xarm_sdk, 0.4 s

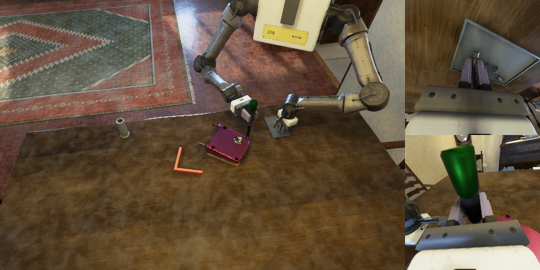R 487 -31 202, 63 77 0, 77 -63 1, 29. L 340 123 22, 0 0 -100, -69 -72 0, 9. Base. Camera 1345 86 1095, -59 -24 -77, -37 93 -1
right.set_servo_cartesian([487.3, -30.7, 202.4, 73.1, -89.5, 157.6])
right.set_gripper_position(262)
left.set_servo_cartesian([340.4, 123.4, 21.5, 180.0, 0.0, -44.0])
left.set_gripper_position(78)
base.move(0.0, 0.0, 0.0)

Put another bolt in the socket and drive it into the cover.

right.set_servo_cartesian([487.5, -30.8, 203.0, 64.3, -89.5, 166.3])
right.set_gripper_position(160)
left.set_servo_cartesian([342.2, 121.6, 18.0, 180.0, 0.0, -44.0])
left.set_gripper_position(84)
